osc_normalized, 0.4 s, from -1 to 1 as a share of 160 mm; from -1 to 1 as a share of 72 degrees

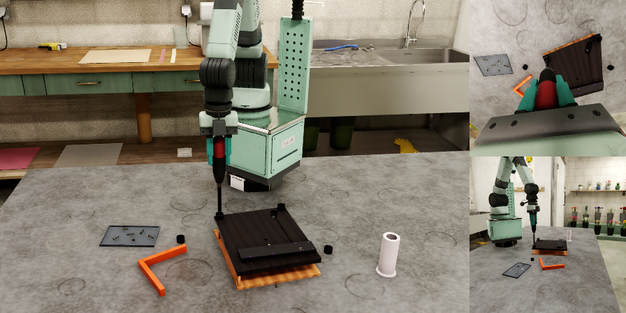R 331 130 231, 3 3 -100, -68 73 0, 34. Camera 1141 840 712, -71 -58 -40, -63 78 0

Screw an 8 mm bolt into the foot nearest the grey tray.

[0.007, -0.002, -0.058, -0.001, 0.007, -0.007, 1.00]
